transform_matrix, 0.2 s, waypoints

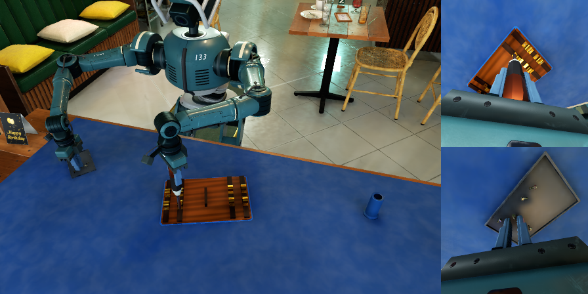R 485 -355 776, -1 7 -100, -98 -21 0, 12. L 561 128 923, 1 -1 -100, -62 -79 0, 30. Base. Camera 1201 519 1663, -72 -26 -64, -32 95 -3
right matrix: 0.205 -0.979 -0.015 0.485 -0.976 -0.205 0.073 -0.355 -0.075 -0.001 -0.997 0.776; gripper: 0.012
left matrix: 0.787 -0.617 0.005 0.561 -0.617 -0.787 -0.007 0.128 0.009 0.002 -1.000 0.923; gripper: 0.030
base: 0.000 0.000 0.000

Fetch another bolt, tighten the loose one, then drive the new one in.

right matrix: 0.206 -0.978 -0.014 0.484 -0.976 -0.207 0.073 -0.355 -0.075 -0.002 -0.997 0.775
left matrix: 0.787 -0.617 0.004 0.558 -0.617 -0.787 0.000 0.136 0.003 -0.002 -1.000 0.928; gripper: 0.000
